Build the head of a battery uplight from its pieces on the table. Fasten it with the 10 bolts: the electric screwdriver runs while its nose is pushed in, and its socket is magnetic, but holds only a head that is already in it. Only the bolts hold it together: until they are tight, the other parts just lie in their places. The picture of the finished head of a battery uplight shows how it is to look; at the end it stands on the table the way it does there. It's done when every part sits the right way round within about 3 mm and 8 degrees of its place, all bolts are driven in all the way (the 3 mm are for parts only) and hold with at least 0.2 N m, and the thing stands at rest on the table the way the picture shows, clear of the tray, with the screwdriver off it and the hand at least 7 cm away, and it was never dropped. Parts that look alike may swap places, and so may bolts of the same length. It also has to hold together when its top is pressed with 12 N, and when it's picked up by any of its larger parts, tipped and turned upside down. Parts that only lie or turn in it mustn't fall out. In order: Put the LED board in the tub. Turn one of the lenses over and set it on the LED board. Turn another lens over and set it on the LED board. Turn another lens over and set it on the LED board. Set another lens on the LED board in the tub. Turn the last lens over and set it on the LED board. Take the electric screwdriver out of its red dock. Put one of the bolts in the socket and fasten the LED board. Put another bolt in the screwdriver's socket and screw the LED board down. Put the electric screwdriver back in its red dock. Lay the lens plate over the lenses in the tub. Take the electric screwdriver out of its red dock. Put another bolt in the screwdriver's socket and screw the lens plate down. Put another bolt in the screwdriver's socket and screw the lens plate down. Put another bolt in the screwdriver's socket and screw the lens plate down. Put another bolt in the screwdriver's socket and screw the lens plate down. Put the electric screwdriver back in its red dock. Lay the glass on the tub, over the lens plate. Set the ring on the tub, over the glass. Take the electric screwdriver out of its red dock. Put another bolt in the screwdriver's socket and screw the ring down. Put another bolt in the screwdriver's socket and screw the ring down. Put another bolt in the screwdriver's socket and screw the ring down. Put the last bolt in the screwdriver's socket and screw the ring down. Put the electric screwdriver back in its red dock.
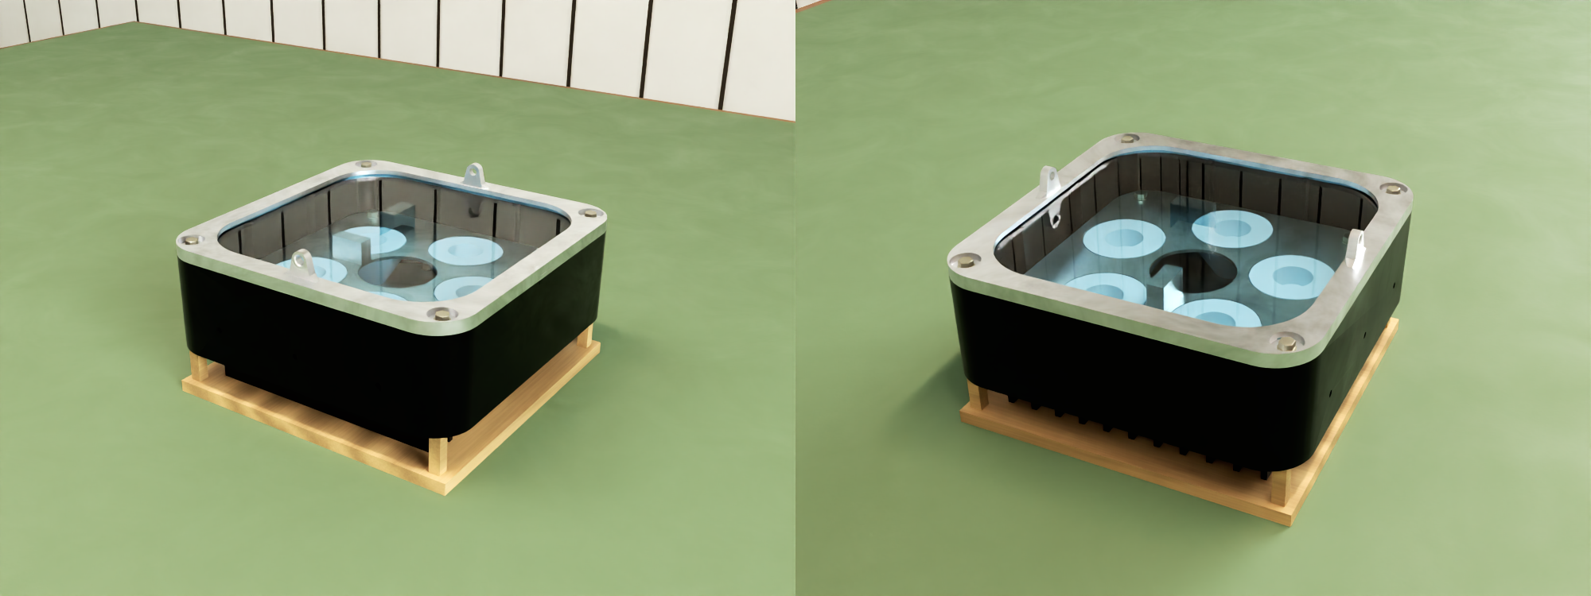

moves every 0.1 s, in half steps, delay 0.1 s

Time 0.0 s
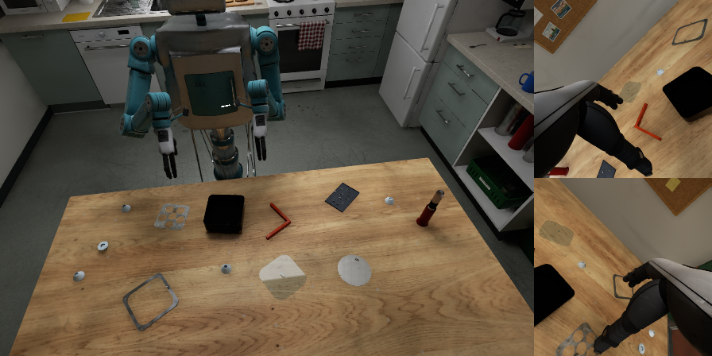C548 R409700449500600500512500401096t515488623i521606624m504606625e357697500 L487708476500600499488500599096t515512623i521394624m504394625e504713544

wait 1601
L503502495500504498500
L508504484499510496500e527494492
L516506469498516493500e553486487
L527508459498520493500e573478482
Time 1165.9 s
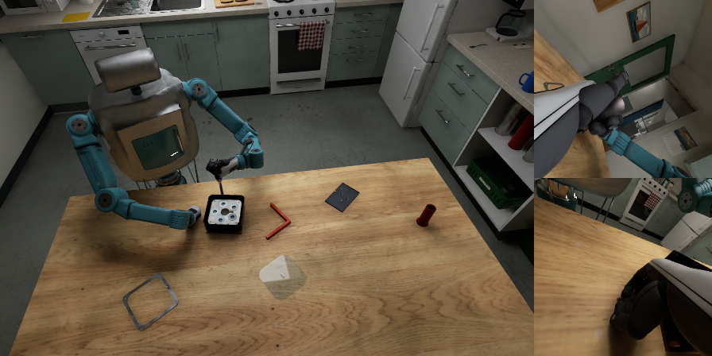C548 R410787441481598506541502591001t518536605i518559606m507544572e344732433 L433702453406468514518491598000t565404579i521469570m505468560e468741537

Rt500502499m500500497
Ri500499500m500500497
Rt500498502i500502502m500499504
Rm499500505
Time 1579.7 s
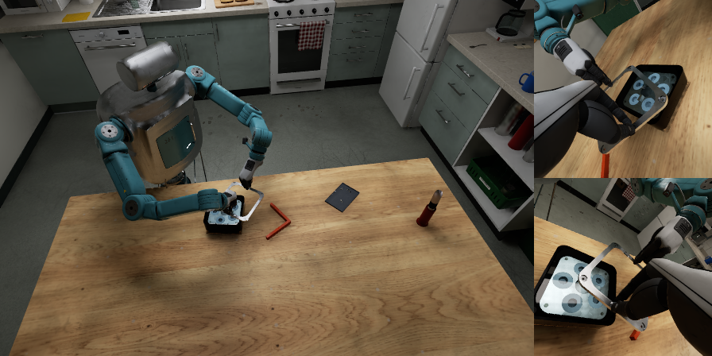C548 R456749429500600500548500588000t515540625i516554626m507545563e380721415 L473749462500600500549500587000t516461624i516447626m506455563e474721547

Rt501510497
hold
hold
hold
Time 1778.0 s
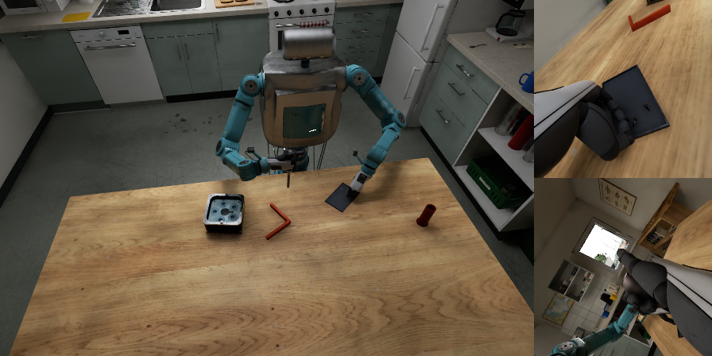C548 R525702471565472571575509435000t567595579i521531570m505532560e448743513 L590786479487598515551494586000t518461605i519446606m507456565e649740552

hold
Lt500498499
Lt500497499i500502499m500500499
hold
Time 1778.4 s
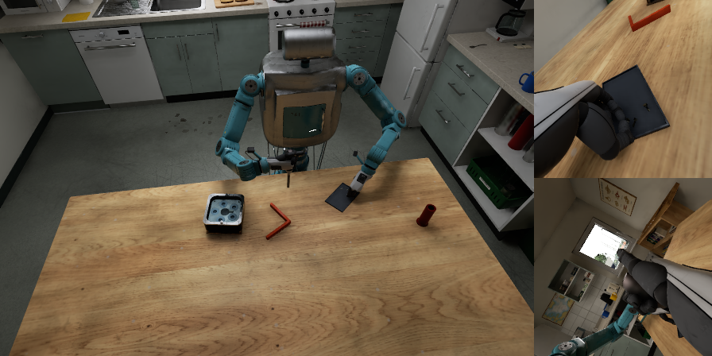C548 R525702471565472571575509435000t567595579i521531570m505532560e448743513 L590786479487598515551494586000t518460605i519446606m507455563e649740552

hold
hold
hold
hold
hold
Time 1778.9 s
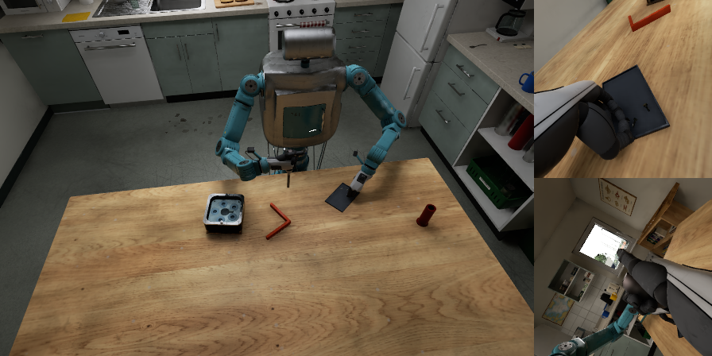C548 R525702471565472571575509435000t567595579i521531570m505532560e448743513 L590786479487598515551494586000t518460605i519446606m507455563e649740552

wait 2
L501498502
L500496502
L500494500i500503499
hold
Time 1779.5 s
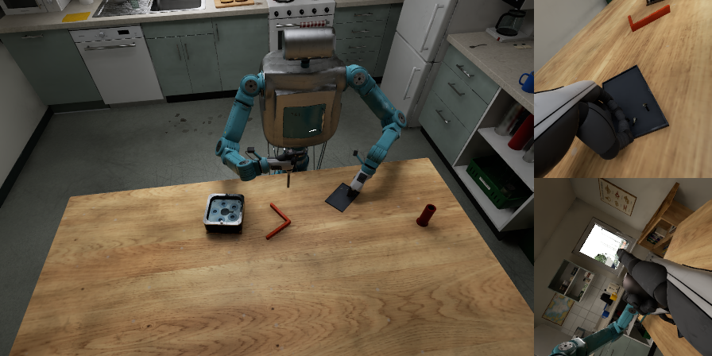C548 R525702471565471571575509435000t567595579i521531570m505532560e448743513 L590786479487598515551493586000t518459605i519446607m507455563e649740553

L500496498
hold
hold
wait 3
Lt500495498i501505498m500500501
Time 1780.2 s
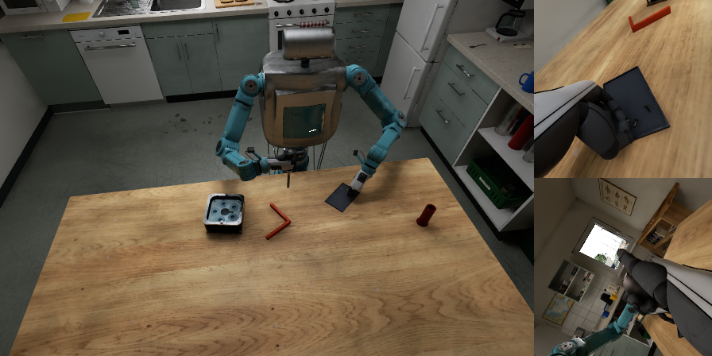C548 R525702471565472571575509435000t567595579i521531570m505532560e448743513 L590785479487598515551494586000t518459605i519446607m507455563e649739552

Lt501490494i502510494m500500502
Lt502485490i503514490
Li503515490m499500500
L500498500t502484490m500500499
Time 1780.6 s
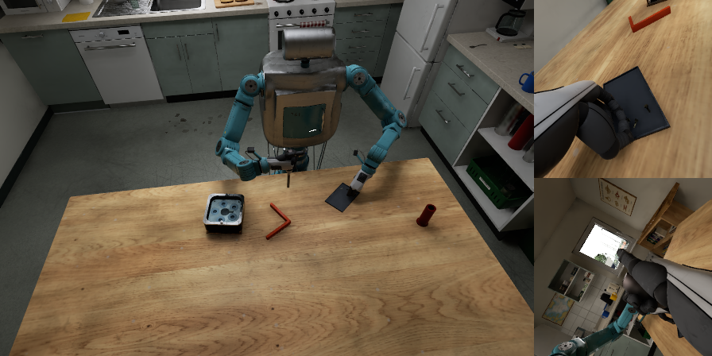C548 R525702471565472571575509435000t567595579i521531570m505532560e448743513 L590785479487598515551494586000t518459605i520447607m507455564e649739552

L500488500
L500478500i503515489
L500470500
L502466500
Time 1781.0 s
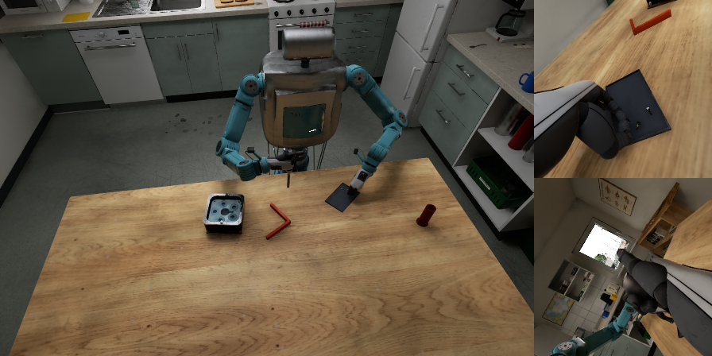C548 R525702471565471571575509435000t567595579i521531570m505532560e448743513 L590782479487598515551494586000t518459606i519447608m507455563e649739552

L502472500
L500482502
L500492500
hold
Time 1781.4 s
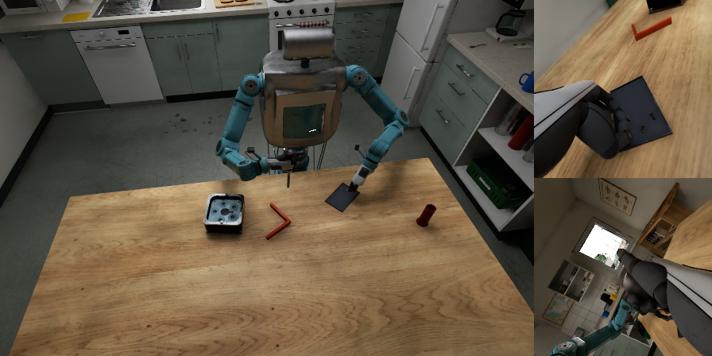C548 R525702471565471571575509435000t567595579i521531570m505532560e448743513 L590777479487598515551494586000t518459606i519447608m507455563e651737551

hold
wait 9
L498498501
L496494501501498502500
L491488502505498505500
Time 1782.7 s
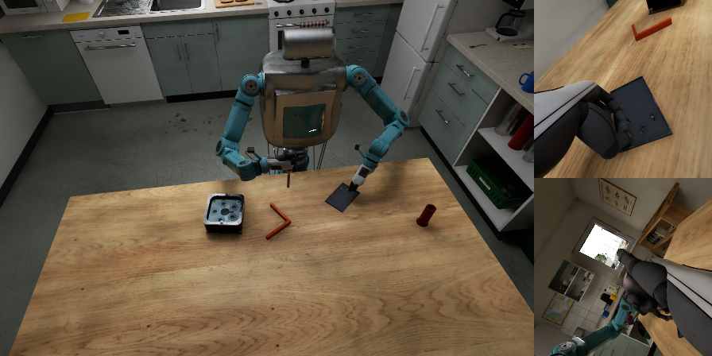C548 R525702471565472571575509435000t567595579i521531570m505532560e448743513 L590776479487598515551494586000t518459606i519447608m507455563e651737551

L484480506510498511500
L475472508513496516500t503484490
L469464507515494520500
L466458506519494523500
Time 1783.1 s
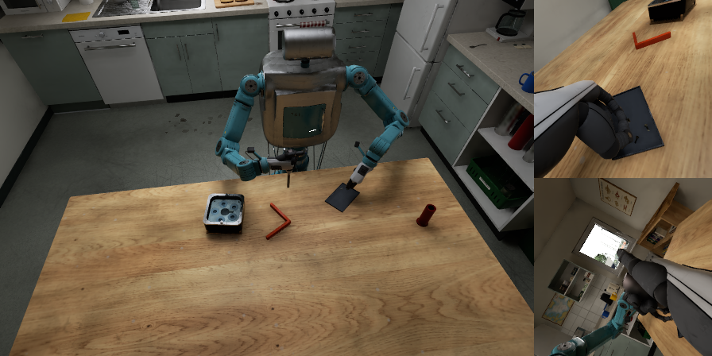C548 R525702471565472571575509435000t567595579i521531570m505532560e448743513 L586771481477595522549491587000t518459606i519447608m507455563e650737549

L463456507521494524500
L463456507521494524500
L460458504521496524500
L460462502520496526500
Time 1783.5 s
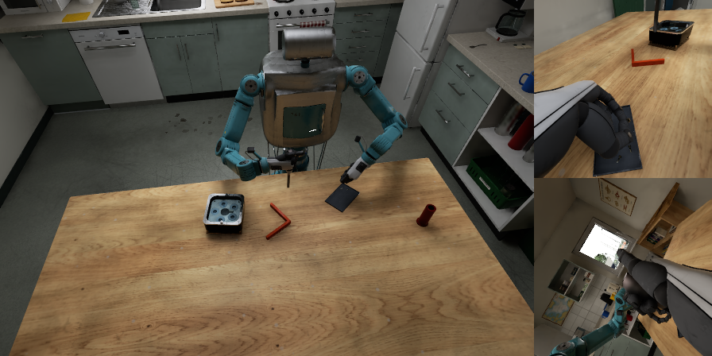C548 R525702471565472571575509435000t567595579i521531570m505532560e448743513 L577761483460585535547487587000t518459606i519447608m507455563e647738545

L462464503518496525500
L465466501518496525500
L465470499518498525500
L466474497516498527500
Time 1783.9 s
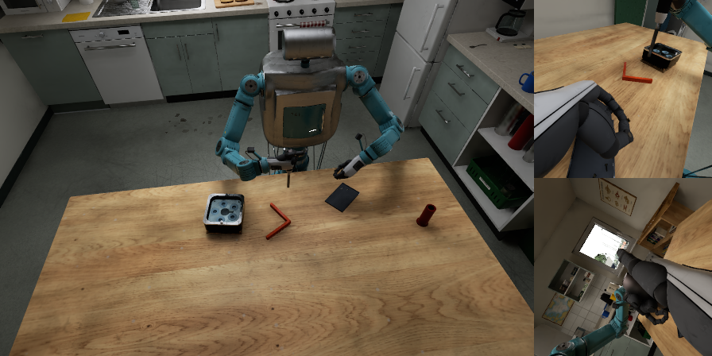C548 R525702471565472571575509435000t567595579i521531570m505532560e448743513 L568753483444570545548483586000t518459606i519447608m507455563e643740541

L466474495516498527500
L467476493516498527500i503516488
L470480490515498529500
L470484486513498530500
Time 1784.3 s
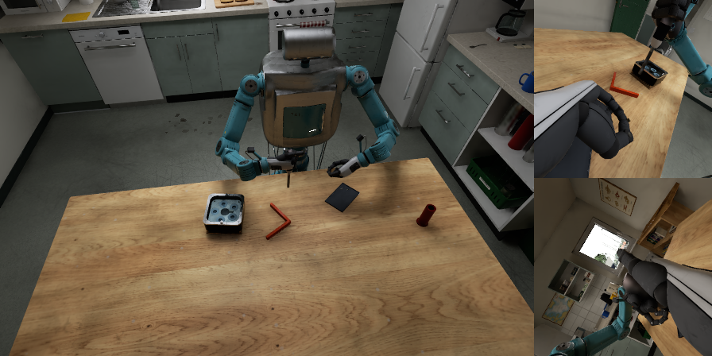C548 R525702471565472571575509435000t567595579i521531570m505532560e448743513 L560747483431551552550482585000t518459606i519447608m507455563e638743539

L473488485512498532500
R508494502 L474494481512496534500
R518486503500496500500 L473498475511496536500
R538474506498494500500 L474504471511496538500
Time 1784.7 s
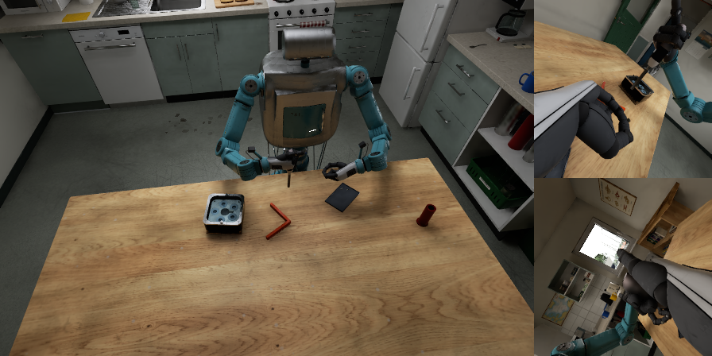C548 R526701471565471571575509435000t567595579i521531570m505532560e448743513 L554743479421528554553487584000t518459606i519447608m507455563e631747538

R558462507498492500500 L480512466510494540500
R574450511500488500500 L485520463510492540500
R581446513500488502500e549472453 L490524460508490539500
R583444513500488502500 L495526464506490534500
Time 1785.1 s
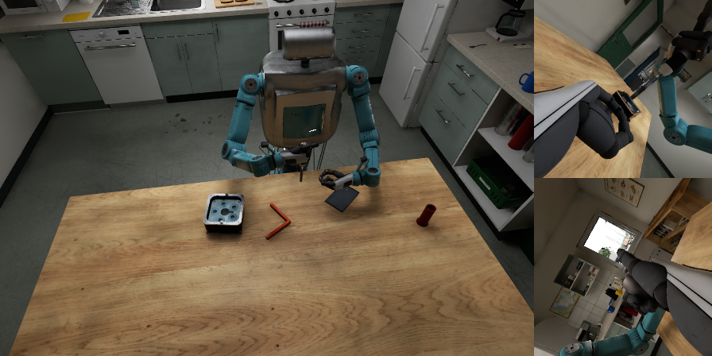C548 R539693473558471576581508441000t567595579i521531570m505532560e456740506 L549745471414498552552496586000t518459606i519447608m507455563e619752537

R581444513500488500500 L497522470505492528500
R572452510500492500500 L499514479503494521500
R549468509500494500500 L499508487501496513500
R527482507 L498502493
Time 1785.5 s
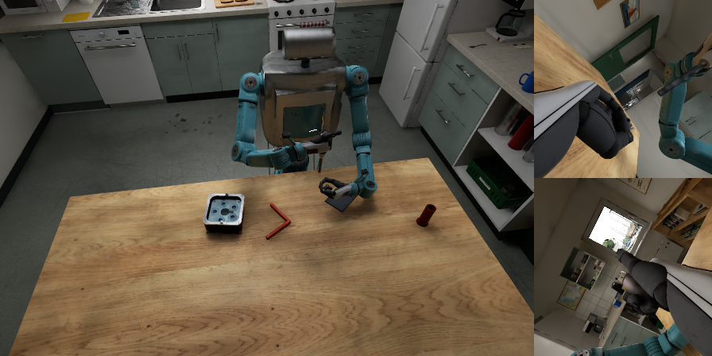C548 R555682475552471580585508448000t567595579i521531570m505532560e468733497 L549749465414479547547503588000t518459606i519447608m507455563e609753534

hold
R502498500
hold
hold
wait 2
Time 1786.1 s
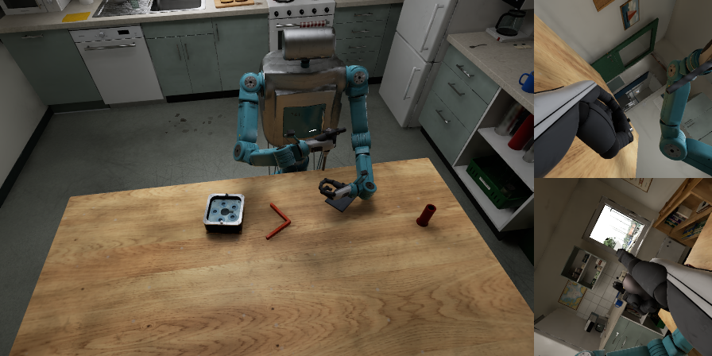C548 R557681476551471581585509449000t567595579i521531570m505532560e471732495 L549749464414479546547503588000t518459606i519447608m507455563e608753534

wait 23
R500502500498504501500
R502510499498512501500 Lt504485490
R505522497500524500500
R510536494500538500500
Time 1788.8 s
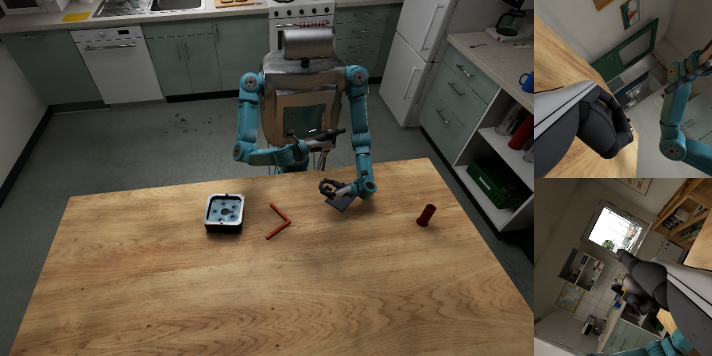C548 R557682475555472579583509445000t567595579i521531570m505532560e470733496 L549749464414479546547503588000t518459606i519447608m507455563e608753534

R512544495498544500500e457536539 L500500500
R509544496498538500500
R507540498500528500500
R502534499500516500500
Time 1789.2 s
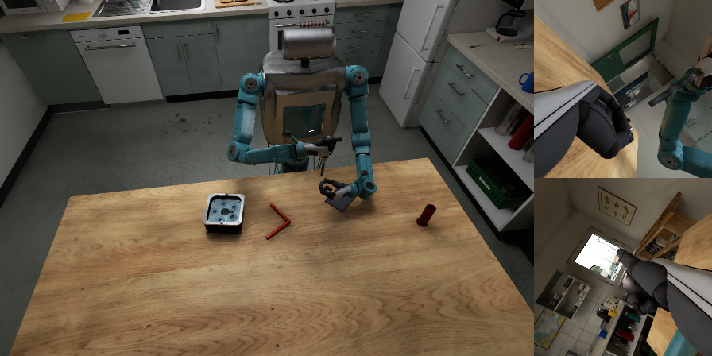C548 R560690474575471560564508424000t567595579i521531570m505532560e462741504 L549749464414479546547503588000t518459606i519447608m507455563e608753534

R500526500
R500518500
R502508499
hold
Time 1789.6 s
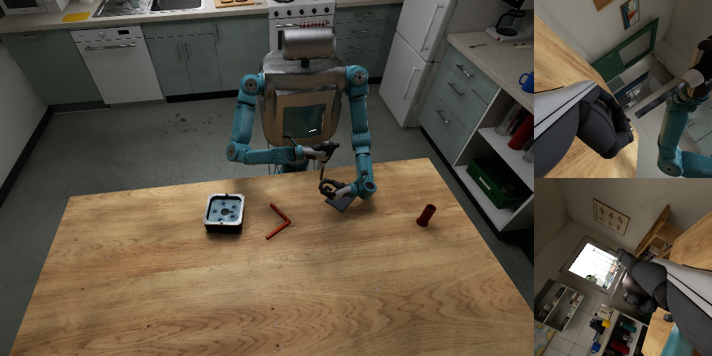C548 R561696473579471555559508420000t567595579i521531570m505532560e461744508 L549749464414479546547503588000t518459606i519447608m507455563e608753534

R500500500
hold
hold
Li503516487
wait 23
Lt504485491
hold
hold
hold
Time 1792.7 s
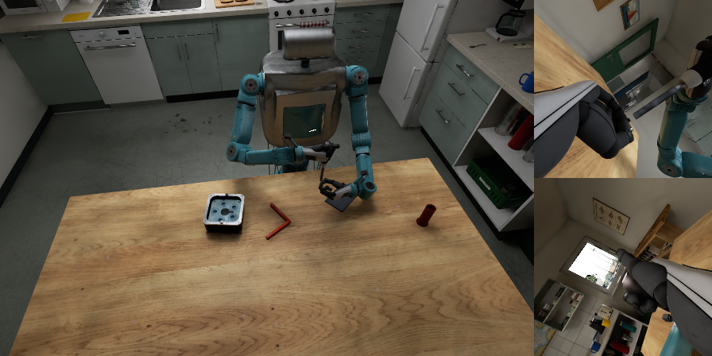C548 R561697473578471555559508420000t567595579i521531570m505532560e461744508 L549749464414479546547503588000t518459606i519447608m507455563e608753534

hold
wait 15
L500498500500500498500
L500494500499498496500
L500492500498496493500
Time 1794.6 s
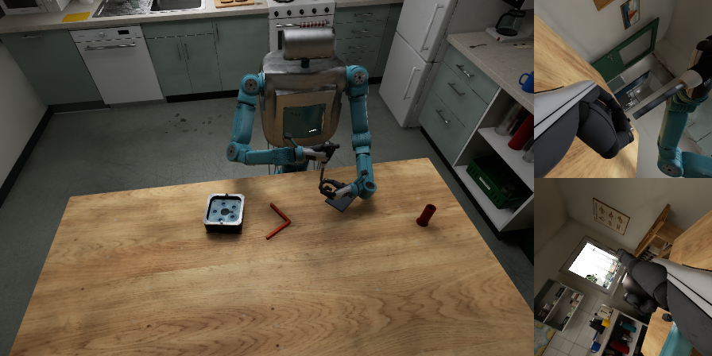C548 R561697473578471555559508420000t567595579i521531570m505532560e461744508 L549748464414480546547502588000t518459606i519447608m507455563e608753534

L500492500497496495500
L500492500499498498500
L500496500499500498500
L500498498
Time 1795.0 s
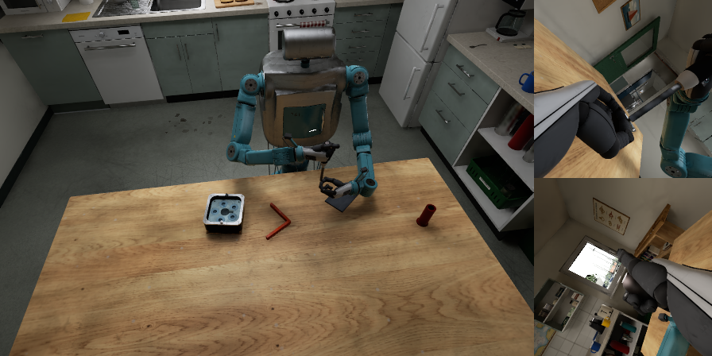C548 R561697473578471555559508420000t567595579i521531570m505532560e461744508 L549747464412483545545502589000t518459606i519447608m507455563e610754535

hold
L501498502
hold
L500500502
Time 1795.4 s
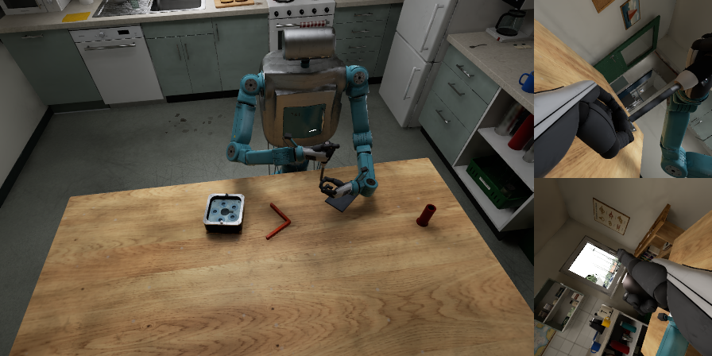C548 R561697473578471555559508420000t567595579i521531570m505532560e461744508 L549747464412484545545503589000t518459606i519447608m507455563e610753535

L496500501
hold
L496498499
L499498498
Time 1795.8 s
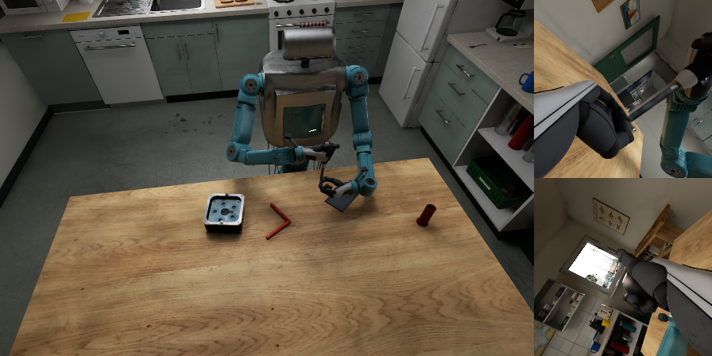C548 R561697473578471555559508420000t567595579i521531570m505532560e461744508 L548747464412484545545503589000t518459606i519447608m507455563e610754535

L501500496
hold
L504498499
L504498501
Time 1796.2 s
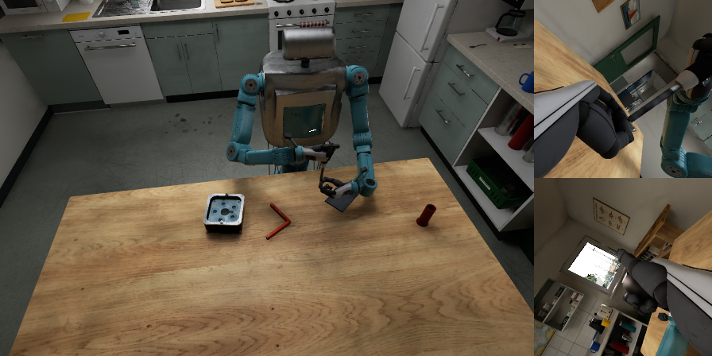C548 R561697473579471555559508420000t567595579i521531570m505532560e461744508 L548747464412484545545503589000t518459606i519447608m507455563e610753535

L501498502
L499500504
hold
L498500501
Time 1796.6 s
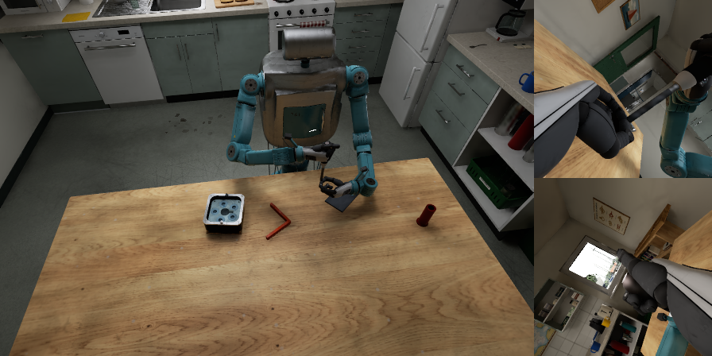C548 R561697473578471555559508420000t567595579i521531570m505532560e461744508 L549746464412484545545503589000t518459606i519447608m507455563e610754535

L498500500
R500500500500500502500
L500500498
hold
L500498500
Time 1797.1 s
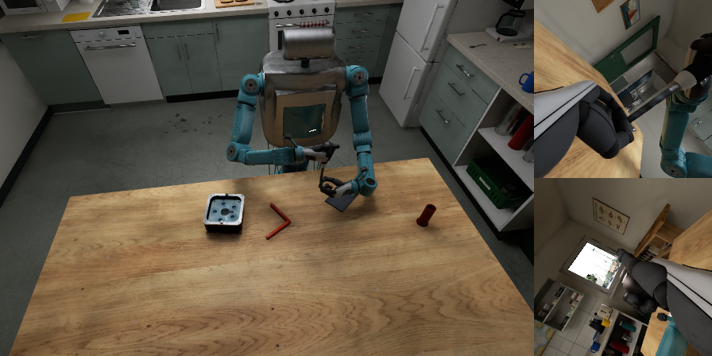C548 R561697473579471555559508420000t567595579i521531570m505532560e461744508 L548746464412484545545503589000t518459606i519447608m507455563e610754535

hold
L502498500
hold
hold
hold
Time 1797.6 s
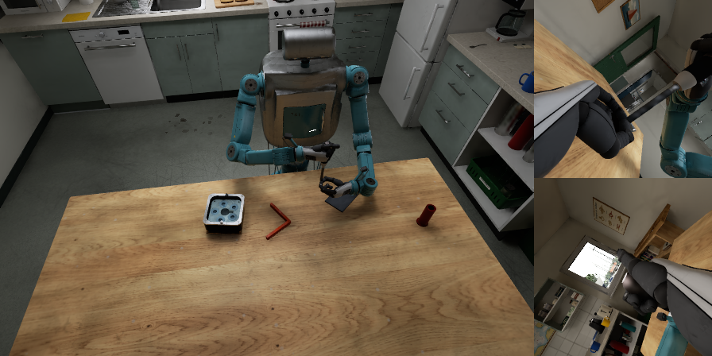C548 R561697473579471555559508420000t567595579i521531570m505532560e461744508 L549746464412484545545503589000t518459606i519447608m507455563e610754535

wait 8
Li504516486
Lt502492496i502510493
Lt500499500i500501500
Lt500501500i500499500
Lt500502500i500498500
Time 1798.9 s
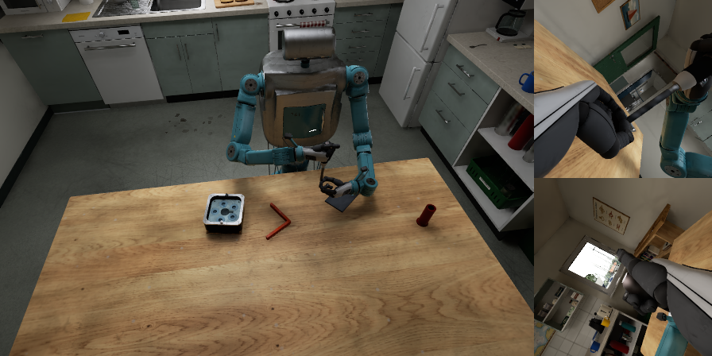C548 R561697473579471555559508420000t567595579i521531570m505532560e461744508 L549746464412484545545503589000t518459606i519447608m507455563e610754535

Lt500503500i500497500
Lt501503500i500497500
Lt501507501i500494500m500501504
Lt500507501i499495500m500501507
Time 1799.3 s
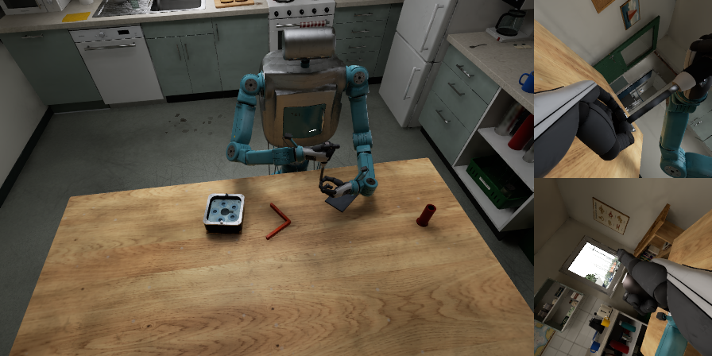C548 R561697473579471555559508420000t567595579i521531570m505532560e461744508 L549746464412484545545503589000t518462606i519444608m507455563e610753535

Lt500505500m500501507
Lt499501499m500500506
Li500499500m500500504
hold
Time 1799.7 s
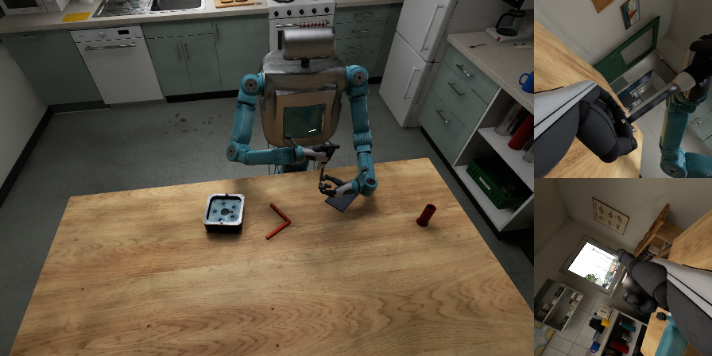C548 R561697473579471555559508420000t567595579i521531570m505532560e461744508 L549746464412484545545503589005t518468607i518439608m507457571e610753535

Lm500500502
L500502500
hold
L500504500
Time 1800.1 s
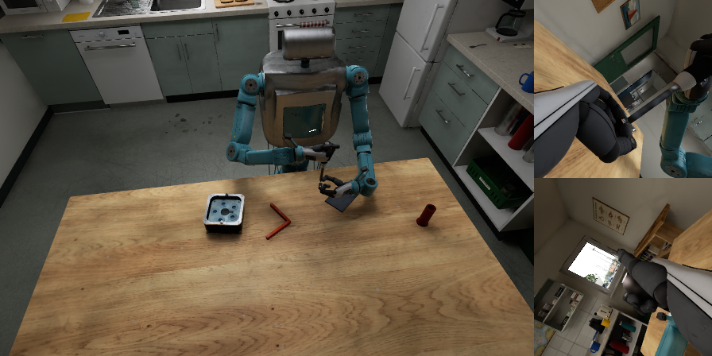C548 R561697473579471555559508420000t567595579i521531570m505532560e461744508 L549746464412484545545503589005t517467606i518438608m507457574e610753535

L500510500
L498516500
L498516500
L500510502
